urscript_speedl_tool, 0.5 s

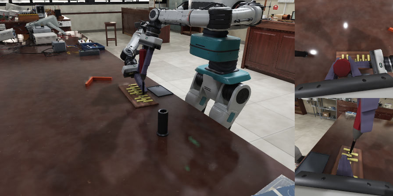R -15 448 1104, 40 58 -71, -87 0 -49, 0. L -29 323 1055, -29 94 -17, -51 0 86, 33. Base. Camera 489, 0 40 91, 100 0 0

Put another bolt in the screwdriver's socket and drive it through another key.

speedl(in_tool([-0.011, -0.003, 0.011, 0.00, 0.00, 0.00]), a=5) # right
rq_move(255) # right
speedl(in_tool([-0.007, 0.002, 0.011, 0.00, 0.00, 0.00]), a=5) # left
rq_move(255) # left
set_base([0.000, 0.000, 0.000])
